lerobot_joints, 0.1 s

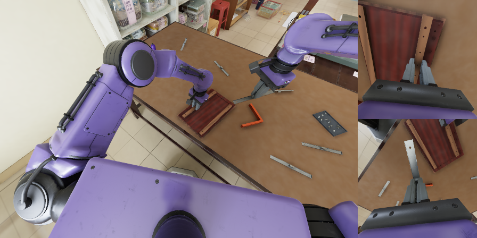R joints 155 31 26 105 -17 -81 116, 482 -231 267, 0 0 -100, 87 49 0, 7. L joints 117 -14 29 72 -11 -57 21, 535 -11 47, 0 0 -100, 61 79 0, 18. Torso joints 701. Base. Camera 114 12 638, 47 9 -88, 19 -98 0
{"right_j1.pos": 155.4, "right_j2.pos": 30.6, "right_j3.pos": 25.6, "right_j4.pos": 104.8, "right_j5.pos": -17.0, "right_j6.pos": -81.0, "right_j7.pos": 115.9, "right_grip.pos": 7, "left_j1.pos": 116.6, "left_j2.pos": -13.8, "left_j3.pos": 28.5, "left_j4.pos": 72.0, "left_j5.pos": -10.9, "left_j6.pos": -56.9, "left_j7.pos": 20.9, "left_grip.pos": 19, "t1.pos": 700.6, "forward.pos": 0.0, "left.pos": 0.0, "turn_left.pos": 0.0}

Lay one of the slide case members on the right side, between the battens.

{"right_j1.pos": 155.4, "right_j2.pos": 30.6, "right_j3.pos": 25.7, "right_j4.pos": 104.8, "right_j5.pos": -17.0, "right_j6.pos": -81.0, "right_j7.pos": 116.0, "right_grip.pos": 0, "left_j1.pos": 115.8, "left_j2.pos": -12.8, "left_j3.pos": 27.9, "left_j4.pos": 71.3, "left_j5.pos": -11.0, "left_j6.pos": -57.0, "left_j7.pos": 20.1, "left_grip.pos": 0, "t1.pos": 700.6, "forward.pos": 0.0, "left.pos": 0.0, "turn_left.pos": 0.0}
